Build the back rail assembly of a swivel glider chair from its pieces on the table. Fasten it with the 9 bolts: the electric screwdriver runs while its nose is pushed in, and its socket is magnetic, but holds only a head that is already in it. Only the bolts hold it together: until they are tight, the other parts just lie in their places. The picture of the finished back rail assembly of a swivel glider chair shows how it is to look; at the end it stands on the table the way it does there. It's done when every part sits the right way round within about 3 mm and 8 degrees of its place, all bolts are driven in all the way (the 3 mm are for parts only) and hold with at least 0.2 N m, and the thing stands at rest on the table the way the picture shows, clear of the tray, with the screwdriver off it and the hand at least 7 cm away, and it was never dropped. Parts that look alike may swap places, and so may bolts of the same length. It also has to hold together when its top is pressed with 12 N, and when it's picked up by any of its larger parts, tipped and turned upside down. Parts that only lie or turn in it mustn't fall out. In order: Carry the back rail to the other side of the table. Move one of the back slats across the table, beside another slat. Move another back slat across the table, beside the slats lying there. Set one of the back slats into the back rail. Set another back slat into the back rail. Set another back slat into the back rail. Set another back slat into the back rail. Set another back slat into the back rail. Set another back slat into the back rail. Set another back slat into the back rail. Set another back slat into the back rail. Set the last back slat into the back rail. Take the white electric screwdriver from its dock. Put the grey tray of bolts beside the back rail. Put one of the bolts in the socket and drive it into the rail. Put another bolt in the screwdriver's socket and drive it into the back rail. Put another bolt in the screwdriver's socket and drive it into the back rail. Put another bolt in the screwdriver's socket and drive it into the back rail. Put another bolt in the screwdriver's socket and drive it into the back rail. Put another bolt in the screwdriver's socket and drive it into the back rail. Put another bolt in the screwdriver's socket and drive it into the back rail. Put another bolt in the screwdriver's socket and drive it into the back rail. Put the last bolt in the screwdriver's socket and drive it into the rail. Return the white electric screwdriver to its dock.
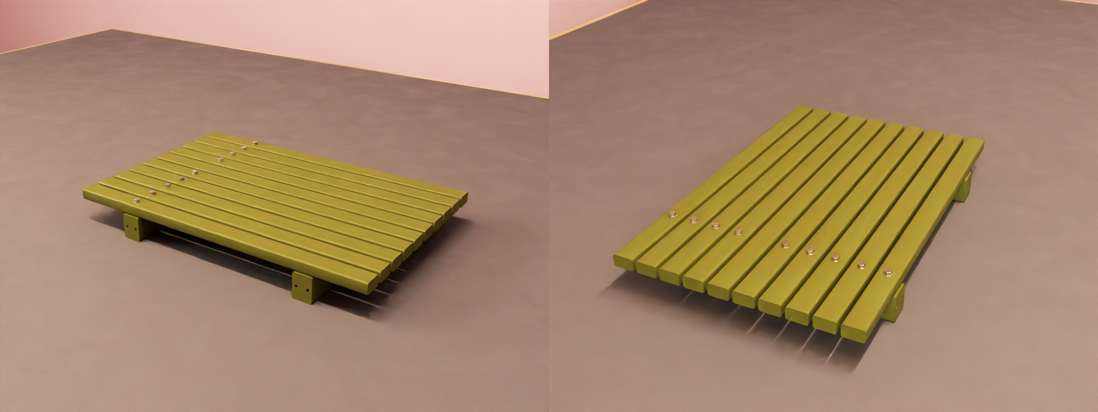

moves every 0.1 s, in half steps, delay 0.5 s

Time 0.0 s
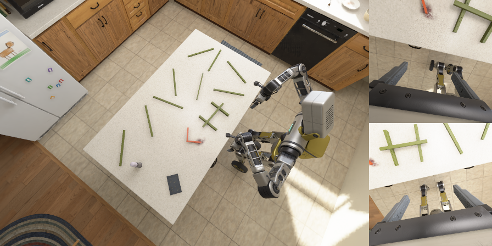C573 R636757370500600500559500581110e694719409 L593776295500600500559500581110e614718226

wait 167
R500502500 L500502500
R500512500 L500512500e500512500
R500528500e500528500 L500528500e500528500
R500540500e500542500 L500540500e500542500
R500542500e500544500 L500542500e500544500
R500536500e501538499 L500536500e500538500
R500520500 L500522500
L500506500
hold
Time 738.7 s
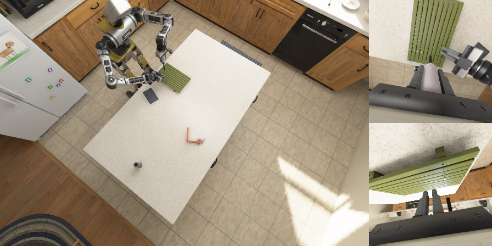C573 R459823465554566553427506568010e365769413 L460787481500600500441500419034e472750551

R449518402462472521500e497478500
R448520403466470522500
R448522409467470524500 L500500500
R452524416469470525500
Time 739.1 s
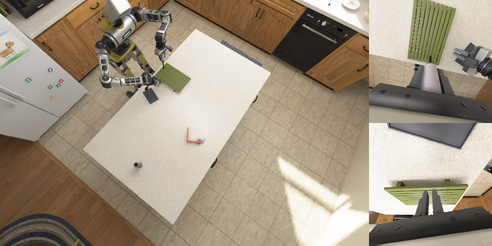C573 R449824445538585537415516549010e360761411 L460777477499600500441500419034e468740547

R457522427471472522500
R464524443479478518500e510494502
R478532463486488511500
R490536481493494504500
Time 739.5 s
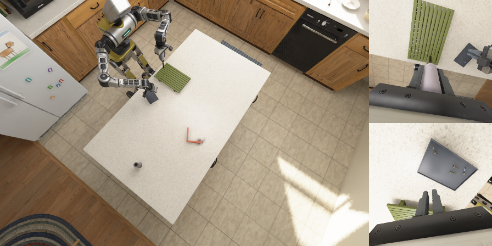C573 R436829421515598516403511522010e358757410 L460775476499600500441500419034e468738546

R496534493
R499524499
hold
hold
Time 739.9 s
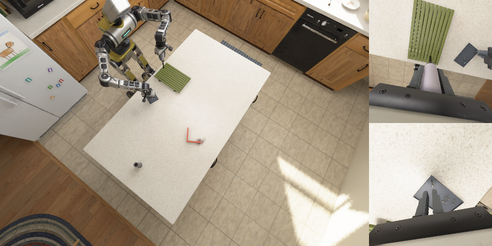C573 R429833409501600502400501506010e360756410 L460774476499600500441500419034e468738546

hold
hold
hold
hold
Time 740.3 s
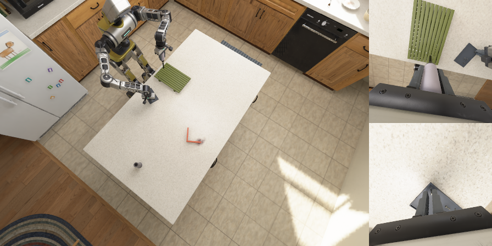C573 R428840408500600500400500504010e361759411 L460775476499600500441500419034e468738546

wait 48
R499502504
R500506511499504501500
R500510514
R501512516501504501500
R501512513
R501512507500502500500
R501510501
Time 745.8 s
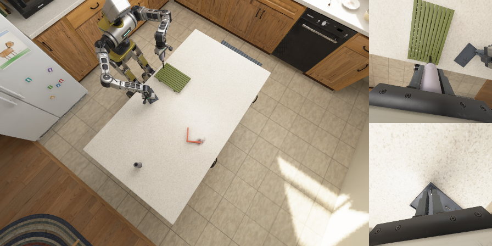C573 R428840408500600500400500504010e361759411 L460775476499600500441500419034e468738546

hold
hold
R500500500500500500490
hold
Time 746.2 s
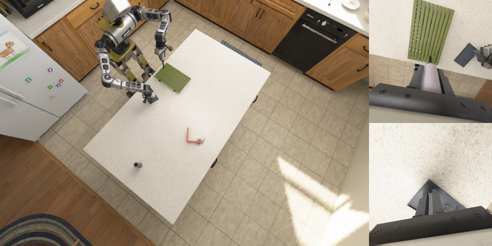C573 R428842411499600500400499507010e362760411 L460775476499600500441500419034e468738546

hold
hold
hold
hold
